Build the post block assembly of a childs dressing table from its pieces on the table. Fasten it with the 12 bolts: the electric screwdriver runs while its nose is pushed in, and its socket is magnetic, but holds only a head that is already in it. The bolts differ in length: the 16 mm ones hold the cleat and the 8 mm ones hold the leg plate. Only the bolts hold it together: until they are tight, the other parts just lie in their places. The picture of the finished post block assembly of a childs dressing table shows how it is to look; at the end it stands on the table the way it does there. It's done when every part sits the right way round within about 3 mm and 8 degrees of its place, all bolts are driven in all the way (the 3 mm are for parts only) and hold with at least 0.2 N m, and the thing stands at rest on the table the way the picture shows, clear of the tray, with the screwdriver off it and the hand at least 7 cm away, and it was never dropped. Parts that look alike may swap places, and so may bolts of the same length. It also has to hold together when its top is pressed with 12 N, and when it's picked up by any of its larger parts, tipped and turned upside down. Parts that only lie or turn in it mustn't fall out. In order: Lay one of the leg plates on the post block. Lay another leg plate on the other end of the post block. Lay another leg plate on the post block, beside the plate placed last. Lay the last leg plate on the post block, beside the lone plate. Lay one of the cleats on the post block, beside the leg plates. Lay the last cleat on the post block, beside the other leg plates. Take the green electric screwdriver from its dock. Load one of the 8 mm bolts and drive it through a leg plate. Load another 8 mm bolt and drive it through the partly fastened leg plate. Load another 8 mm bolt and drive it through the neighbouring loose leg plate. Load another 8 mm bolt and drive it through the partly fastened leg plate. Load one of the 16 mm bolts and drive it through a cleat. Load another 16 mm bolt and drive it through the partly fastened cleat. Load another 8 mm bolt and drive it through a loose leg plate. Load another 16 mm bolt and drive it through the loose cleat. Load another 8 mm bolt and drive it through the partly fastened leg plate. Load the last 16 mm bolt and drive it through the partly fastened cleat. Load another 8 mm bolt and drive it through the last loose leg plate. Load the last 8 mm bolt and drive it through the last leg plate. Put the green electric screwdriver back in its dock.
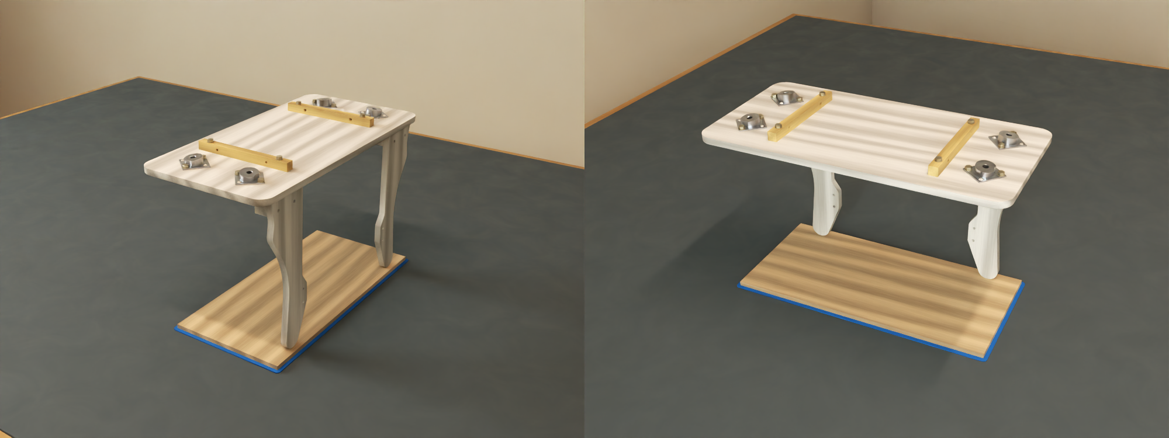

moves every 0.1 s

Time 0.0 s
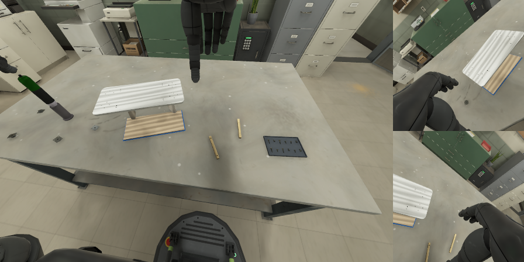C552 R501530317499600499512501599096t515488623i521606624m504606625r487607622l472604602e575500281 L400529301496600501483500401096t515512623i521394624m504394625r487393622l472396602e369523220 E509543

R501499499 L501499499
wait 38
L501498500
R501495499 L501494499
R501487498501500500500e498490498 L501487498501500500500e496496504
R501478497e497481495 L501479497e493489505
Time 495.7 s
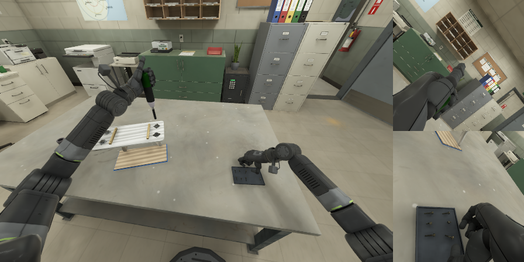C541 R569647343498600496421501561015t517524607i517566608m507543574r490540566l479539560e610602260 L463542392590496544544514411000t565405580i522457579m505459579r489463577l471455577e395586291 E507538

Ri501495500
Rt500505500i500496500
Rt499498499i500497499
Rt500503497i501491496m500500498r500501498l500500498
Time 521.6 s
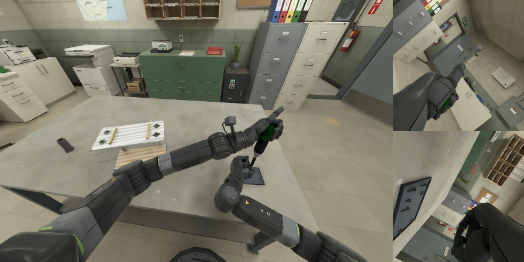C541 R563622330593522529470503595000t518540606i519553607m506543569r490541562l479540556e590618259 L573567325590496456457515411000t565405580i521457579m505460578r489463576l471455577e447593308 E507538

L499498499500499500500
L501498500501491500500i500500495m500499494
L501497503501487500500
L499498504500490501500
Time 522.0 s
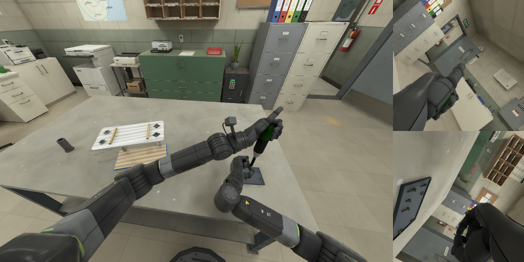C541 R562622330593522529470503595000t518540606i519554607m506543569r490541562l479540556e590618259 L573567326593496463464516408000t565405580i521457579m505460578r489464576l471455577e450602303 E507538

Lm500499494r500500495
hold
hold
hold
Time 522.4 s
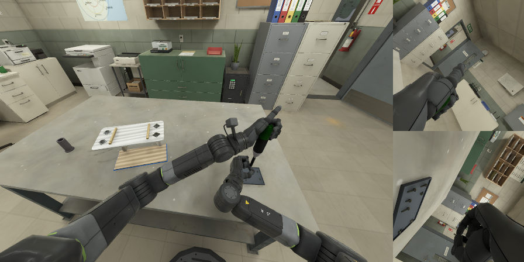C541 R562622330593522528470503595000t518540606i519554607m506543569r490541562l479540556e590618259 L573567327594496467468515406000t565405580i521457579m505460578r489464576l471455577e452606300 E507538

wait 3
L499498499
L499496499
L499493498
L499490498501501501500
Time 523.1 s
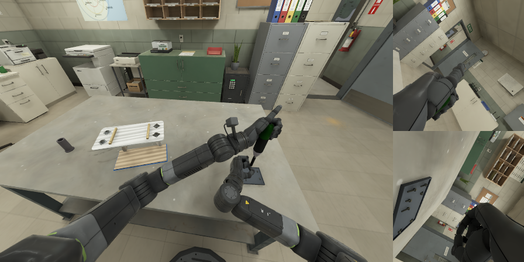C541 R562622330593522528470503595000t518540606i519554607m506543569r490541562l479540556e590618259 L573566327594496467468515407000t565405580i521457579m505460578r489464576l471455577e452605300 E507538

L499489498
L498491498501501501500
L498494498
Ri500499500
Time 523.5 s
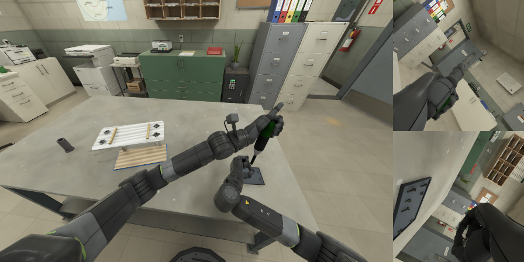C541 R562622330593522528470503595000t518541606i519553607m506543569r490541562l479540556e590618259 L573563326594496466467515407000t565405580i521457579m505460578r489464576l471455577e452604301 E507538

R499499499
hold
hold
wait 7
L499497498500501500500
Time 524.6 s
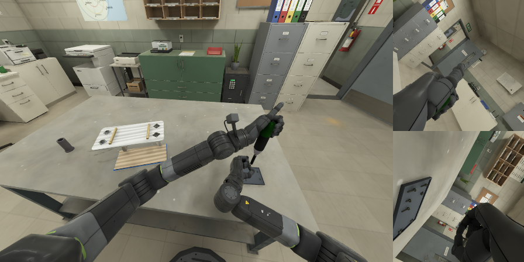C541 R562622330593522528470503595000t518541606i519553607m506543569r490541562l479540556e590618259 L573563326594496466467515407000t565405580i521457579m505460578r489464576l471455577e452604301 E507538

hold
hold
hold
hold
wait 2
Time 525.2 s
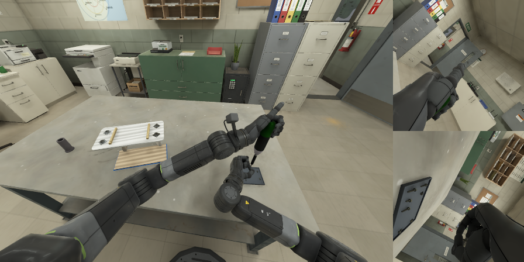C541 R562622330593522529470503595000t518541606i519553607m506543569r490541562l479540556e590618259 L573563326594496465466515407000t565405580i521457579m505460578r489464576l471455577e452603302 E507538

hold
hold
hold
hold
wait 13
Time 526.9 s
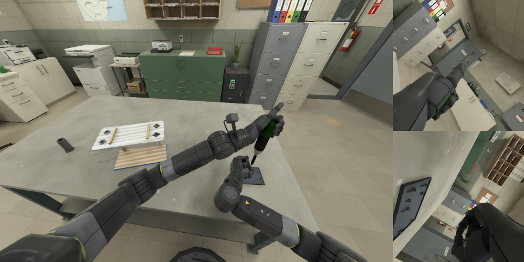C541 R562622330593522529470503595000t518541606i519553607m506543569r490541562l479540556e590618259 L573563326594496465466515407000t565405580i521457579m505460578r489464576l471455577e452603302 E507538

hold
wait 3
Rt500499500i500501500m500500501
Rt500497500i500503500m500500502r500500502l500500501
Rt500494501i499506501m500500502r501499503l500500502
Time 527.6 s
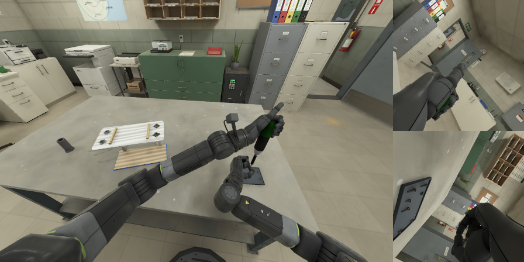C541 R562622330593522529470503595000t518540606i519554607m506543570r490541562l479540556e590618259 L573563326594496465466515407000t565405580i521457579m505460578r489464576l471455577e452603302 E507538

Rt500494501i499506501m500500502r501499503
Ri499504500m500500502r500500502l500500502
Rm500500502r500500502l500499502
Rm500500502
hold
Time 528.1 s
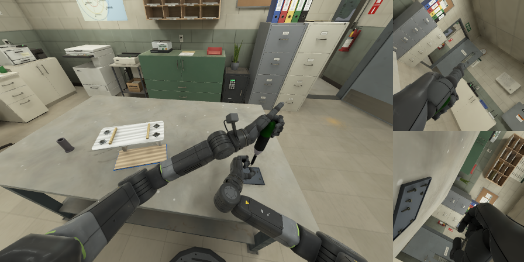C541 R562622330593522529470503595003t518534607i518560608m507543573r490540566l478539559e590618259 L573563326594496465466515407000t565405580i521457579m505460578r489464576l471455577e452603302 E507538

L499497499
Rt500499500i500501500 L499495499
R497498498t499493501i499506500 L499490500
R493497497t499488500i499512500 L499484501
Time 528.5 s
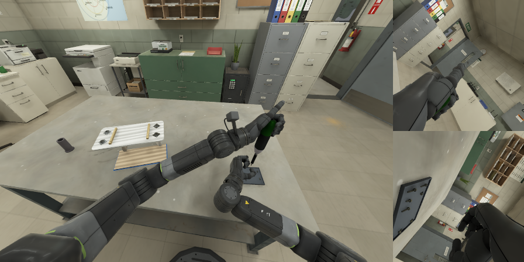C541 R562622330593522528470503595009t517530607i518564608m507543574r490540566l478539559e590618259 L573561326594496465466515407000t565405580i521457579m505460578r489464576l471455577e452603302 E507538

R489497496499499503500t497485500i498515500 L500473504
R487497494497499508500t498485506i498517507 L501462508
R492500494494497516500t498485513i498517516 L500453512
R500503494491496523500t500487514i499510513 L497451514500499501500
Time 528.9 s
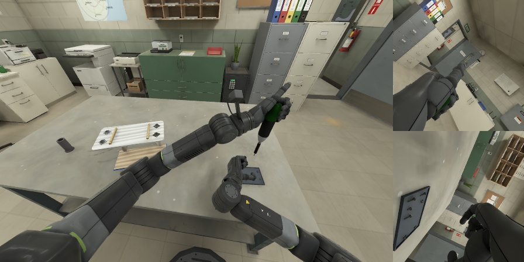C541 R559622328588537529467504594040t515510617i515588621m507543574r490540566l478539559e588619259 L574547330594496465466515407000t565405580i521457579m505460578r489464576l471455577e455595307 E507538

R508506495488495529500 L487458516500497501500
R512507496487495533500i500500502 L476468518500495501500e487484510
R513508496486495534500i500501501 L462482520501492501500e475496504
R513509496484495534500 L452492521501491500500
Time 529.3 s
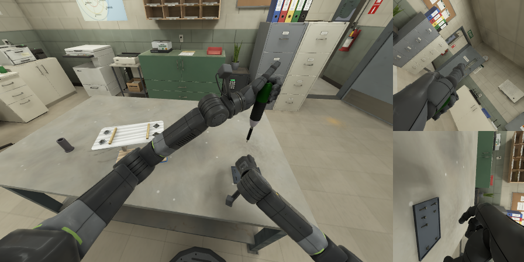C541 R562627327561576524459505591046t515505623i515589624m507543574r490540566l478539559e595619252 L563536338596496473473515405000t565405580i521457578m505460578r489464576l471455577e450588311 E507538

R511509497482496532500 L446498522501490500500e462509496
R509510497478497530500e516491497 L446500521500490500500
R507511497476498527500 L446500521500490500500
R507512497475498524500 L446499521501490501500e460503492
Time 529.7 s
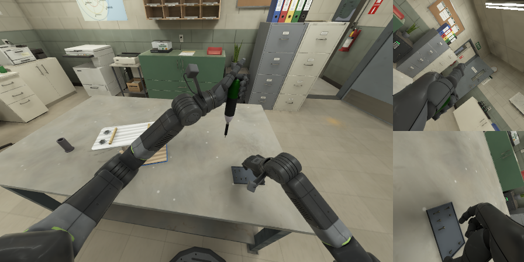C541 R565633325526597499452514587046t515505623i515589624m507543574r490540566l478539559e602616249 L543537348599495486487515402000t565405580i521457578m505460578r489464576l471455577e436592309 E507538

R504515497479498519500 L446500521501490501500
R502517497485499513500 L446499520501491501500e461499490
R500517498492500507500 L447500520500491500500e462498489
R500514498497500503500 L447498521500490500500
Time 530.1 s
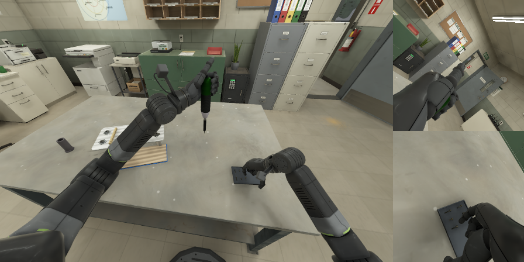C541 R566639324510598481448521583046t515505623i515589624m507543574r490540566l478539559e602615250 L522537357600495499500515401000t565405580i521457578m505460578r489464576l471455577e421593304 E507538

R500508499 L448499522500490500500
L448498522501490501500e467494487
L447499522500490501500
L447499522500490501500
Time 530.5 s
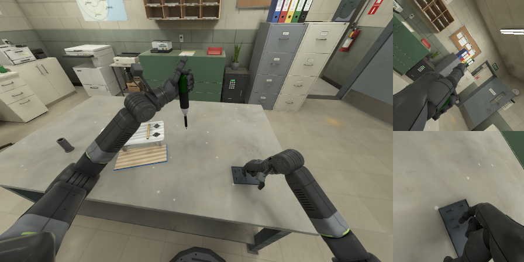C541 R566641324510598481448521583046t515505623i515589624m507543574r490540566l478539559e602616250 L501538367599495513514515402000t565405580i521457578m505460578r489464576l471455577e409592299 E507538

L447499522500490501500e470491485
L447498521500490500500
L447498520500490500500e473490485
L448499520500490501500
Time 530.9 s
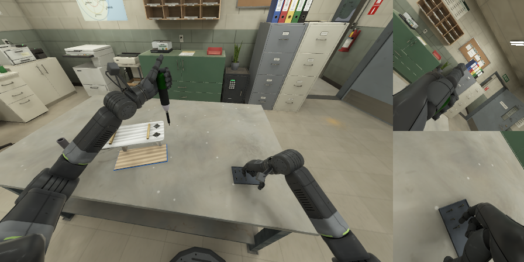C541 R566641324510598481448521583046t515505623i515589624m507543574r490540566l478539559e602616250 L480538376596495526527515405000t565405580i521457578m505460578r489464576l471455577e398588293 E507538

L449499521500490501500
L448499521500490501500i501500495e480488487
L452501519500490501500
L456502517500491501500
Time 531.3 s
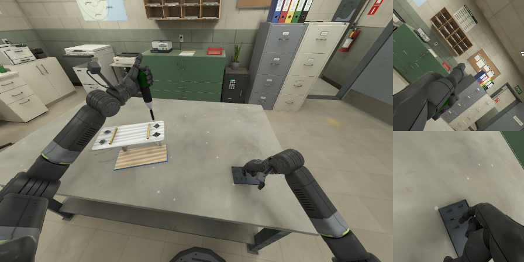C541 R566641324510598482448521583046t515505623i515589624m507543574r490540566l478539559e602616250 L461539385592495539539516409000t565405580i522457578m505460578r489464576l471455577e390584288 E507538

L469505512500493501500i500500495m500499494e490495492
L481507507
L492508502500498500500
L498506500
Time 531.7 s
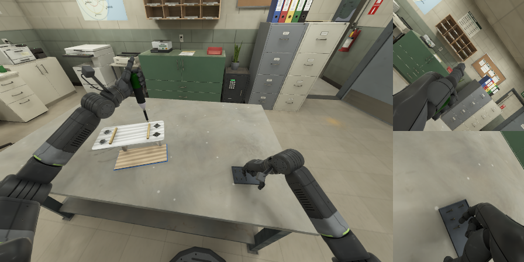C541 R566641324510598481448521583046t515505623i515589624m507543574r490540566l478539559e602616250 L453542388590495544544516412000t565405580i522458578m505460578r489464576l471455577e387583285 E507538

L501503499
hold
L501498498
hold
L501498498499500501500
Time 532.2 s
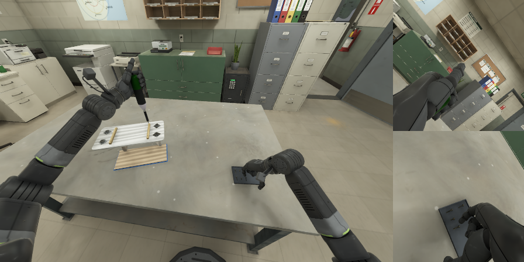C541 R566641324510598481448521583046t515505623i515589624m507543574r490540566l478539559e602616250 L453543388590495544544516412000t565405580i522458578m505460578r489464576l471455577e387584285 E507538

hold
hold
hold
hold
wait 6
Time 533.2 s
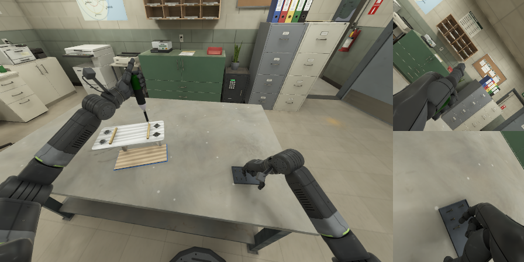C541 R566641324510598481448521583046t515505623i515589624m507543574r490540566l478539559e602616250 L453543388590495544544515412000t565405580i522458578m505460578r489464576l471455577e387584285 E507538

hold
hold
L502499498
L502500497
L502501497
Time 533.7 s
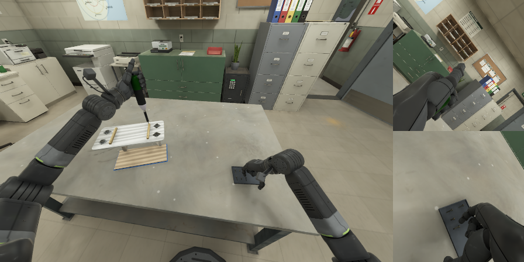C541 R566641324510598481448521583046t515505623i515589624m507543574r490540566l478539559e602616250 L453543388590495544544515412000t565405580i522458578m505460578r489464576l471455577e387585284 E507538

L502501497
L502501498
L501500499
hold
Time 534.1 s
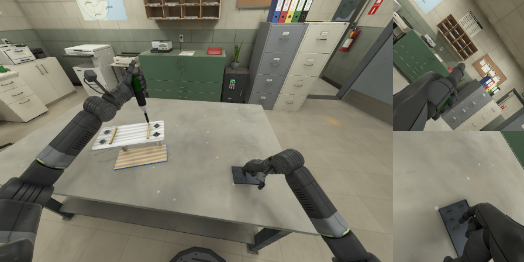C541 R566641324510598481448521583046t515505623i515589624m507543574r490540566l478539559e602616250 L453545388590495544544515412000t565405580i522458578m505460578r489464576l471455577e387585284 E507538

L501499500
L501499500
hold
L500498499
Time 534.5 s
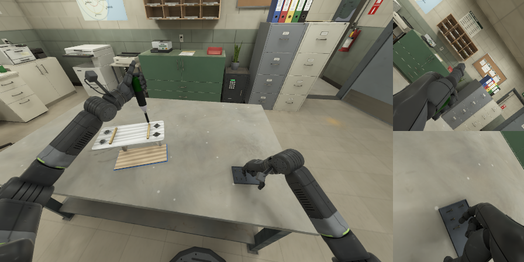C541 R566641324510598481448521583046t515505623i515589624m507543574r490540566l478539559e602616250 L453545389590495544544515411000t565405580i522458578m505460578r489464576l471455577e388585284 E507538

L500499499
hold
hold
L501499498
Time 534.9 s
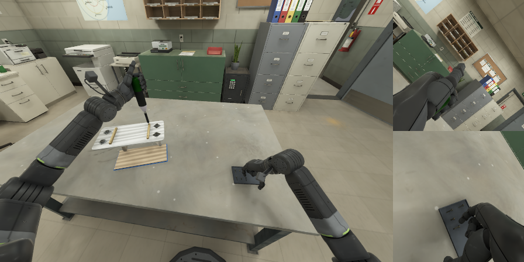C541 R566641324510598481448521583046t515505623i515589624m507543574r490540566l478539559e602616250 L453545389590495544544515412000t565405580i522458578m505460578r489464576l471455577e387585284 E507538

hold
L502499498
L502501498
L502503498
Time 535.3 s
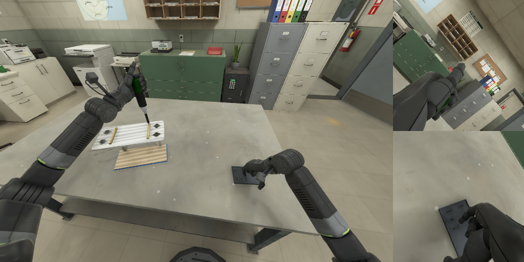C541 R566641324510598481448521583046t515505623i515589624m507543574r490540566l478539559e602616250 L453546389590495544544515412000t565405580i522458578m505460578r489464576l471455577e388586284 E507538

L501504498
L501504498
hold
L501498499
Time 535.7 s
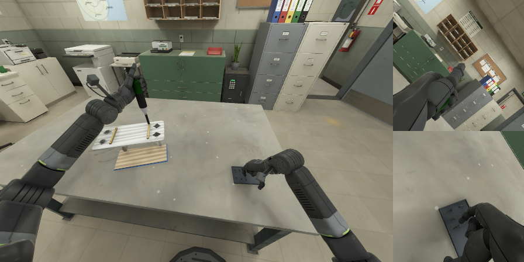C541 R566641324510598482448521583046t515505623i515589624m507543574r490540566l478539559e602616250 L453547388590495544544516412000t565405580i522458578m505460578r489464576l471455577e387587284 E507538

hold
hold
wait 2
L501497498
hold
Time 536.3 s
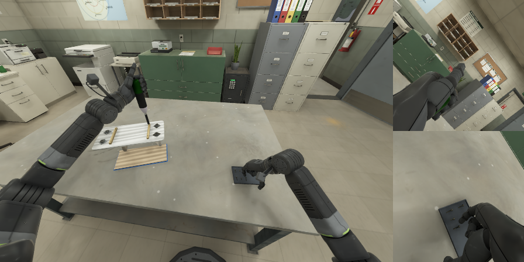C541 R566641324510598481448521583046t515505623i515589624m507543574r490540566l478539559e602616250 L453547389590495544544515412000t565405580i522458578m505460578r489464576l471455577e388586284 E507538

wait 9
L502501499
L502504499
L502507499
L502507500
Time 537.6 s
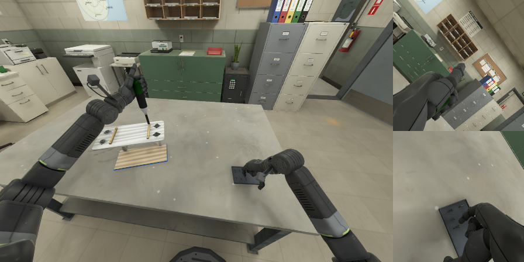C541 R566641324510598482448521583046t515505623i515589624m507543574r490540566l478539559e602616250 L453548389590495544544516412000t565405580i522458578m505460578r489464576l471455577e388587284 E507538

L502506501r500500495
L502505502
L502506501
hold
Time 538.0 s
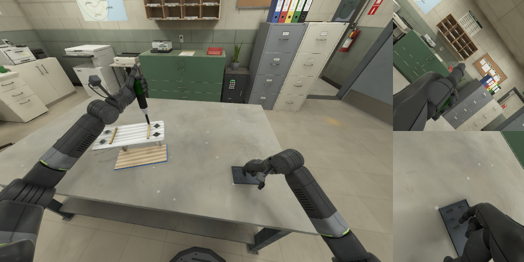C541 R566641324510598482448521583046t515505623i515589624m507543574r490540566l478539559e602616250 L454548389590496544544516412000t565405580i522458578m505460577r489464576l471455576e388587284 E507538

L502506501
hold
hold
hold
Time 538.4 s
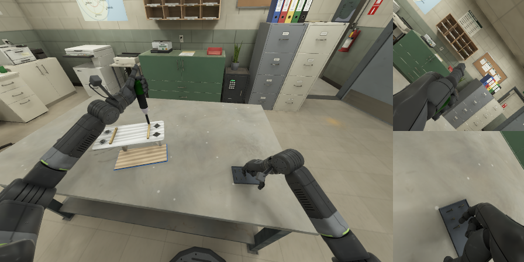C541 R566641324510598482448521583046t515505623i515589624m507543574r490540566l478539559e602616250 L454548389590497544544516412000t565405580i522458578m505460577r489464576l471455576e388587284 E507538

hold
hold
hold
hold
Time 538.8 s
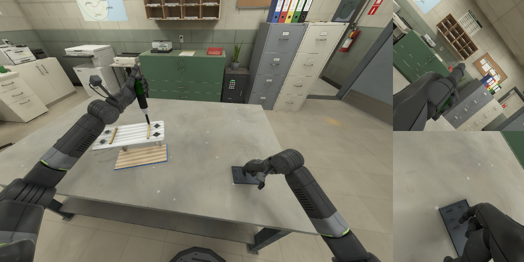C541 R566641324510598482448521583046t515505623i515589624m507543574r490540566l478539559e602616250 L454548389590497544544516412000t565405580i522458578m505460577r489464576l471455576e388587284 E507538

R500501500 L500506501
R500504500
R500507500
R500509500 L501507501
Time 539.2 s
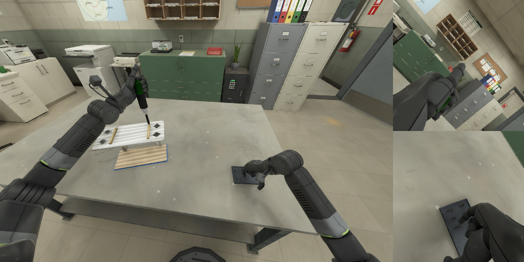C541 R566642324510598482448521583046t515505623i515589624m507543574r490540566l478539559e601616250 L454548389590497544544516412000t565405580i522458578m505460577r489464576l471455576e388587284 E507538

R500508500
R501506499
R503503499
R505502500
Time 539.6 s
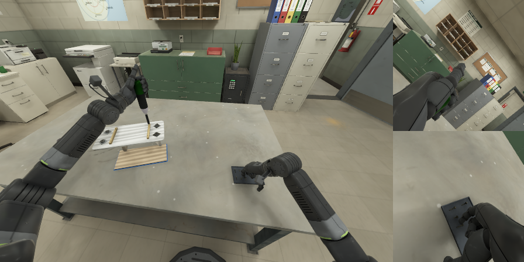C541 R566645324510598482448521583046t515505623i515589624m507543574r490540566l478539559e601617249 L454549389590497544544517412000t565405580i522458578m505460577r489464576l471455576e388587284 E507538

R506500500
R506500500
R506499500
R505499501
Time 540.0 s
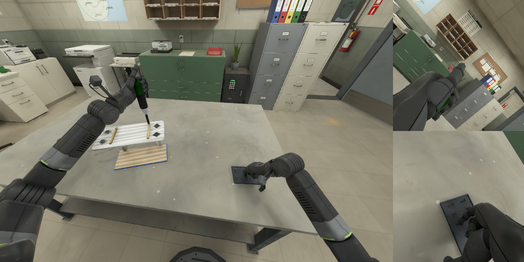C541 R569645324510598482448521583046t515505623i515589624m507543574r490540566l478539559e603616248 L454549389590497544544517412000t565405580i522458578m505460577r489464576l471455576e388587284 E507538

R502498501
R500497501
R499493500
R498488500
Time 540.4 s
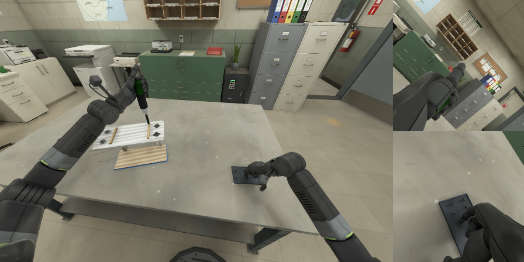C541 R569644324510598482448521583046t515505623i515589624m507543574r490540566l478539559e603616248 L454549389590497544544517412000t565405580i522458578m505460577r489464576l471455576e388587284 E507538

R498488503502497502500
R498492507503492504500t500500499i500499497
R499501512506486507500t500504494i500493489
R498509517508481510500t500511486i501489484
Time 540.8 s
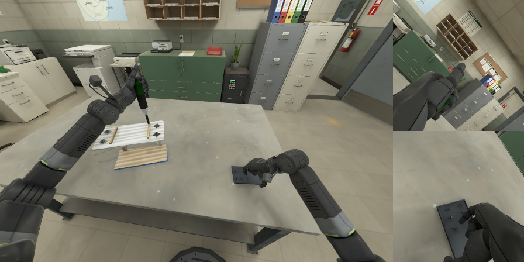C540 R569641327507599487439515578043t515506621i515585620m507543574r490540566l478539559e604615249 L454549389590497544544517412000t565405580i522458578m505460577r489464576l471455577e388587284 E507538

R498513517508482510500t501512486i502489488
R498510514507486509500t501511490i502490494
R499506508504492505500t501510496i501491499
R500502503502496502500t501511499i501488500
